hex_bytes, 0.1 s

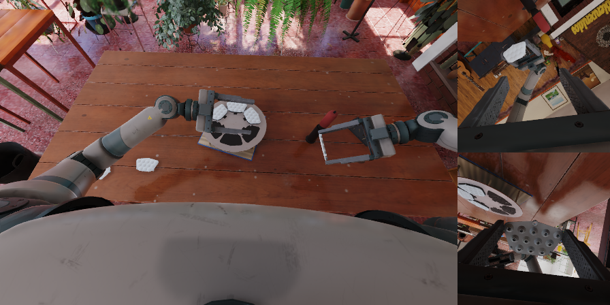R 345 517 271, -84 53 3, 7 17 -98, 102. L 66 436 340, 99 11 -6, 10 -48 87, 88. Base. Camera 704, 0 90 43, 100 0 0

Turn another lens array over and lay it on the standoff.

7327D88B97F575098C4857EE7FC84B7EA7E980E50A800800800
